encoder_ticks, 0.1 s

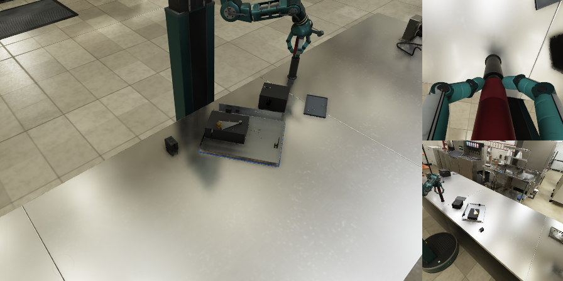R joints -36 4 100 23 -72 145, 361 258 140, -1 0 -100, -32 -95 1, 29, tips 0 -22 152, 21 12 152, -19 11 152. Torso joints 801. Base. Camera 1154 -1002 932, -54 48 -69, 67 74 0
1634,2099,3191,2306,1226,3696,29,0,-22,152,21,12,152,-19,11,152,801,0,0,2048

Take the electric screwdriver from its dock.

1634,2099,3193,2306,1225,3697,14,0,3,138,-12,-5,129,12,-6,130,801,0,0,2048
